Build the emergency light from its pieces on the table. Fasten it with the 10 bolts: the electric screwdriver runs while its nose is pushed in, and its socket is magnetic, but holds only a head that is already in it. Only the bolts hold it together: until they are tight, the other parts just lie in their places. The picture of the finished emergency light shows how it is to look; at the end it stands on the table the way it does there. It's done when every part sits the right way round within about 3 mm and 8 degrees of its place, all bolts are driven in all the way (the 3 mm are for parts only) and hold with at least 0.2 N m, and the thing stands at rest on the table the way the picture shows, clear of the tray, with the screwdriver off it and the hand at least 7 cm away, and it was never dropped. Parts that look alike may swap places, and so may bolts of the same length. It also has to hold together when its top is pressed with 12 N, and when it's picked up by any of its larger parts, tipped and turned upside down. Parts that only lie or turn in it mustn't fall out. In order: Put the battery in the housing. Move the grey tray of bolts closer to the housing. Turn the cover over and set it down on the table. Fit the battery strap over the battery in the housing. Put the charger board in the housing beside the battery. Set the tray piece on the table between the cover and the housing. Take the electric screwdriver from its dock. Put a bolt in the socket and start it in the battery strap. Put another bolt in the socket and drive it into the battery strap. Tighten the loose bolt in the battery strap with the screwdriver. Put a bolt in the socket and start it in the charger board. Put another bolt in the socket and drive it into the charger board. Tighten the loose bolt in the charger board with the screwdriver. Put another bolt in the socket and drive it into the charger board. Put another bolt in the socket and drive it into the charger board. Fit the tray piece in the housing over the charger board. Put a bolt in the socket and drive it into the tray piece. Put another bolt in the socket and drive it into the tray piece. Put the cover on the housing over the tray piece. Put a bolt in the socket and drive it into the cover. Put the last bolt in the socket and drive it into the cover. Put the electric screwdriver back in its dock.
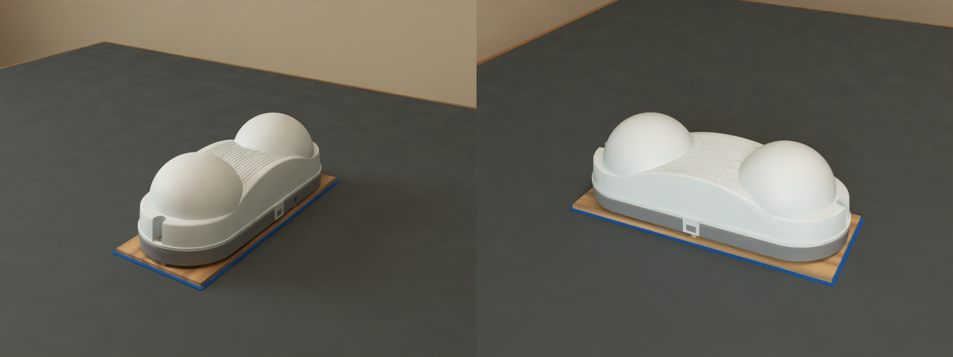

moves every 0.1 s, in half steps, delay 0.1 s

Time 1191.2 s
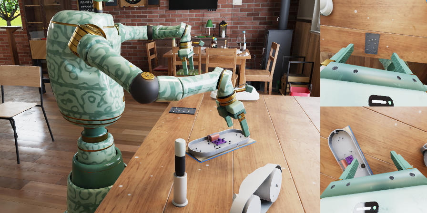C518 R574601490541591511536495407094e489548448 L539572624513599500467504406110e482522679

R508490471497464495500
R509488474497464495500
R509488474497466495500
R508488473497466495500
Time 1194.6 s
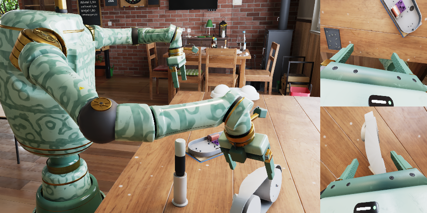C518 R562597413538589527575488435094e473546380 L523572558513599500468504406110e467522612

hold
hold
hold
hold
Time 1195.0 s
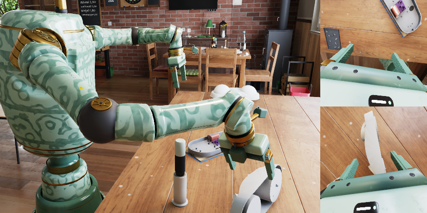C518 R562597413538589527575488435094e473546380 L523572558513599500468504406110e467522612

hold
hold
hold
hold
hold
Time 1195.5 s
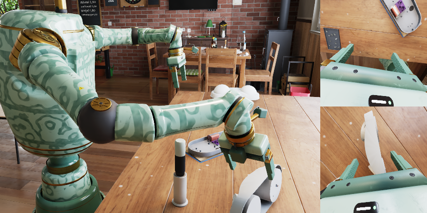C518 R562597413538589527575488435094e473546380 L523572558513599500468504406110e467522612

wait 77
R500502500500500500478
R498508501
R499516502
R501524502
R505530505
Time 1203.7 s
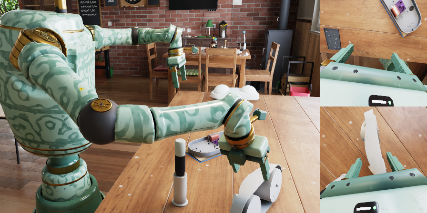C518 R562600413538589527575488435072e473547381 L523572558513599500468504406110e467522612

R508530508
R510528509
R510528509
R510528507
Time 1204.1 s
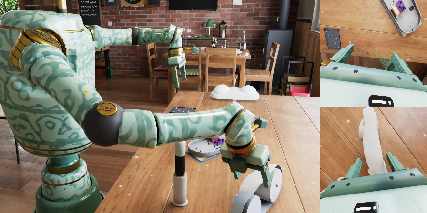C518 R564607415537589527575488435072e475550385 L523572558513599500468504406110e467522612

R509524507
R505516505
R503508505
R502504501
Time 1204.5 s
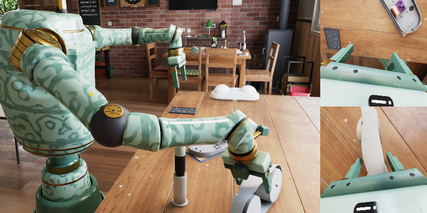C518 R566611416537589527575488435072e476551387 L524572558513599500468504406110e467522612

hold
hold
hold
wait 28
R500500500500500500460
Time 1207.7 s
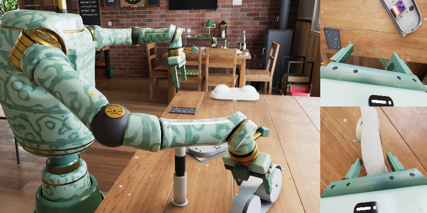C518 R566612416538589527575488435072e476552388 L523572558513599500468504406110e467522612

R500500500500500500460
R500498500500500500460
R498498499500500500490
R498498499500500500490
R498498499500500500490
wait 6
R498496499
R498488499
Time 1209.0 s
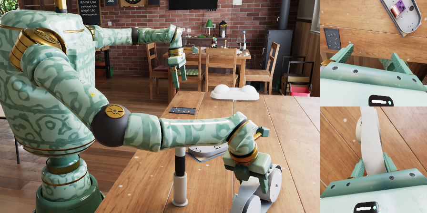C518 R566612416537589527575488435050e476552388 L524572558513599500468504406110e467522612

R498476499
R499466502
R499464502
R499476502
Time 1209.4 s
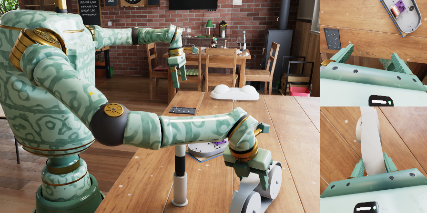C518 R566608416537589527575488435050e476550387 L524572558513599500467504406110e467522612

R500490500
hold
hold
hold
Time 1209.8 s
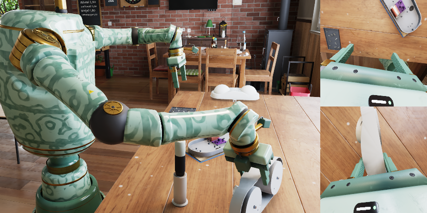C518 R566605416537589527575488435050e477549386 L524572558513599500468504406110e467522612

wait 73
R498488499 L499496498500498500500
R500476500 L498492493498496499500
R500454500 L495488488498494501500
R500434500 L494484484496492501500
R498420499 L495480480496490501500
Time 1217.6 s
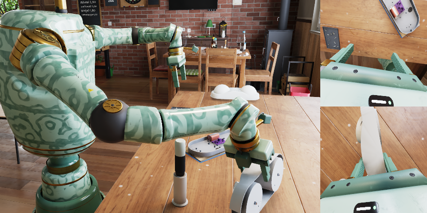C518 R566601416537589527575488435050e477547385 L523570557512599499470503405110e467521612

R498416501 L496478478495488503500
R498414501 L496478478495488503500
R499414502 L496478478496490501500
R499412502 L496478478496490501500
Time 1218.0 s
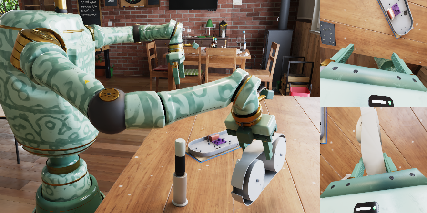C518 R566582416537589527575488435050e478539382 L523566552511599497479499402110e470518610

R498412501 L496480478493488502500
R498414501 L496480478493488502500
R497416503 L496480478495488503500
R492430514505502504500 L496478478496488501500
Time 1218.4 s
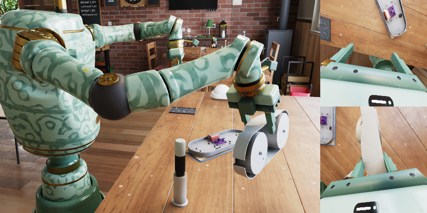C518 R566566416537589527575488435050e479533382 L522562548510599494487495401110e471516608

R486446529510504509500 L496478478496488501500
R477466545515506514500 L496478478495488503500
R469482558517508519500 L496480478495490503500
R465490567521508522500 L496478478494490500500
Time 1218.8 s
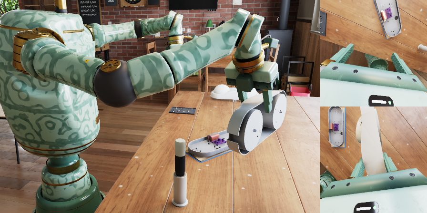C518 R563554422532589531573497432050e482527383 L521558543509599491496492400110e473513606

R464494571523508523500 L496478478494488500500
R464494571523508523500 L496478478495488503500
R464496569523510523500 L496478478495488503500
R464496569525510522500 L495478480495488503500
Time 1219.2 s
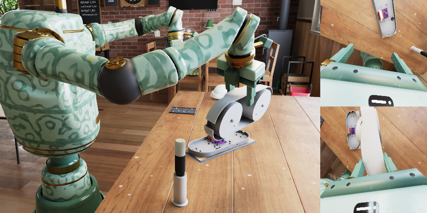C518 R556553436520588543567520429050e483527385 L521553538509599488504488401110e475509604

R462498570526508520500 L493478479494490500500
R462498570525508522500 L494478478494490500500
R460496568525510522500 L494478478495488503500
R460496568526510520500 L496478478495488503500
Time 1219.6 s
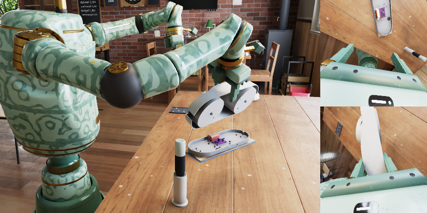C518 R547553453509580559556545430050e484531386 L520548533509598485514484402110e476505601

R460498568528508520500 L496480476496488501500
R460498568528508520500e494522500 L496480478496488501500
R458498567526510520500 L496478478495490503500
R460496568526510518500 L494478478493490502500
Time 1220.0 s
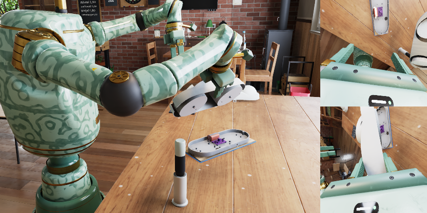C518 R540553466504570571545563436050e483534387 L519544529509598483522481404110e477503599

R462496568528508518500 L494478478494488500500
R462496568528508518500 L496478478496488501500
R460496570529510516500 L496480478495488503500
R457498571529510514500 L494480476495488503500
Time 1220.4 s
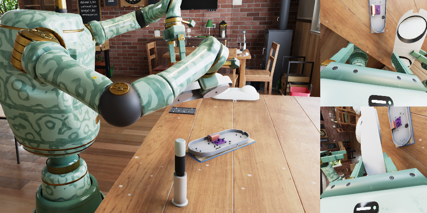C518 R532553480501556583531579447050e481541388 L518540524509597480530478407110e478499597

R457500571529510514500 L494480476494490500500
R460500570529508516500 L496478478494490500500
R463500566527508516500 L495478480496490501500
R469500552522506510500 L496484484498492501500
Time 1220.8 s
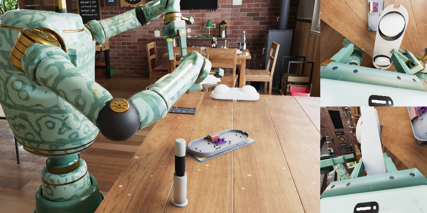C518 R524553496502538593518591463050e479550391 L518536519510597476538475411110e479496594

R478500533517504507500 L496490491498494501500
R487498517 L497492495
hold
R498498499502500501500
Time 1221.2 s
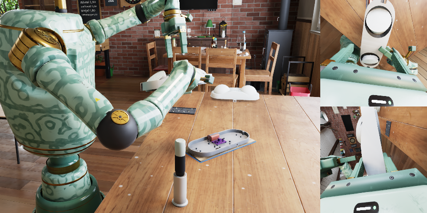C518 R519554504503527596511596473050e477557394 L517533517510596475543474414110e479494593

L500500500
hold
hold
hold
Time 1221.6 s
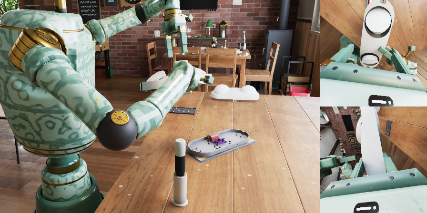C518 R519554504503527596511596473050e477557394 L517533517510596475543474414110e479494593

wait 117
L499504498
L499514496
L502528492498500499500
L505542489
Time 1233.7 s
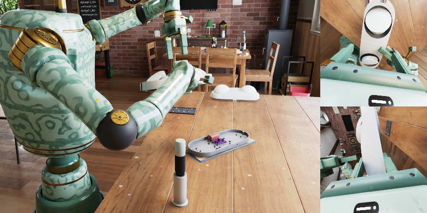C518 R519554504503527596511596473050e477557394 L517535516510596475543473414110e480495592

L508552488498498499500
L508554488e514540496
L506548487
L506540487498500499500
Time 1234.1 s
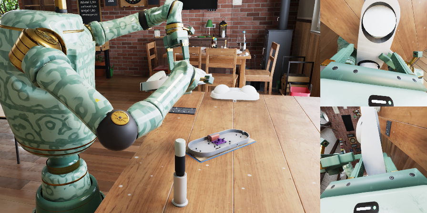C518 R519554504503527596511596473050e478557394 L520548513510596474543472414110e483504591

L503530490
L502524494
L501514496
L501508498
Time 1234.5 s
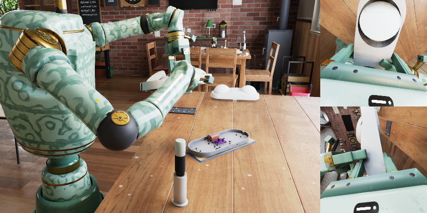C518 R519554504503527596511596473050e478557394 L520553512510596473543472414110e484507591

hold
L498500499
hold
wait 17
L498500499500500500460
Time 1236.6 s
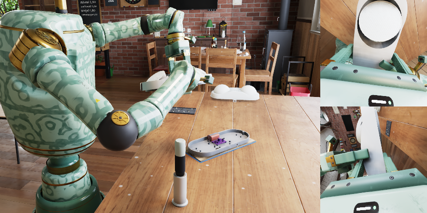C518 R519554504503527596511596473050e478557394 L520554511510596473543472414110e484507590

L498500499500500500460
R498498501 L498498499500498500490
L498498499500500500490
L500498500500500500490
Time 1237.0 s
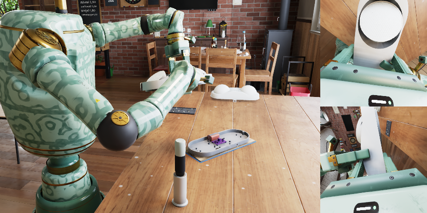C518 R519554504503526596511596473050e477557394 L520554512510596474544472414103e484507590

hold
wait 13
R498498501500500500522
hold
hold
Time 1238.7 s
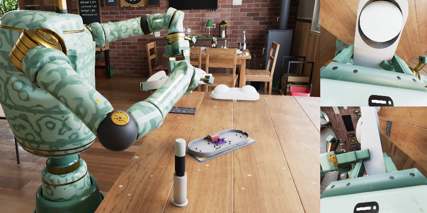C518 R519554504503526596511596473055e477557394 L520554512510596474543472414103e484507590

hold
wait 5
R499500498
R496498491
R497494481
